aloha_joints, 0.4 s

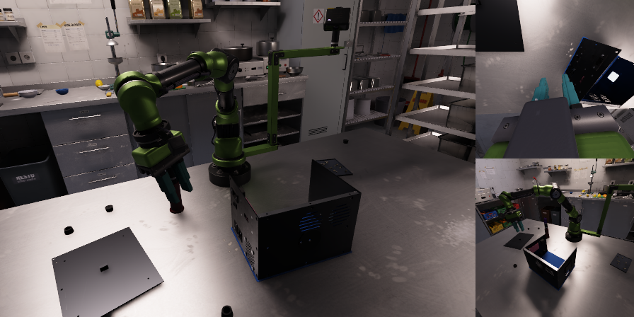R joints 20 37 -37 67 -7 114 62, 384 -279 224, 2 23 -97, -45 87 20, 30. Camera 886 -369 524, -83 38 -42, 43 90 -3
[0.343, 0.649, -0.651, 1.163, -0.123, 1.986, 1.084, 0.32]

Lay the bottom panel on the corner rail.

[0.386, 0.775, -0.785, 1.145, 0.032, 1.906, 1.465, 0.32]
